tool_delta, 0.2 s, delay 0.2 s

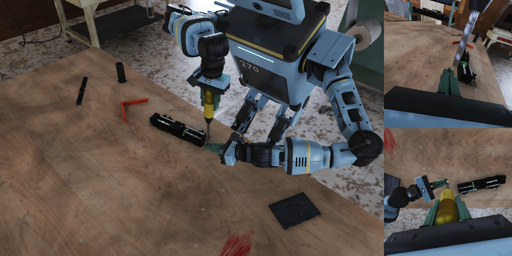R 63 598 753, 0 100 0, -85 0 53, 35. L 67 786 737, -83 30 47, 49 0 87, 2. Base. Camera 879, 0 68 73, 100 -1 0

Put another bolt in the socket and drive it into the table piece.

R507500508500500500490 L500500500500500500498
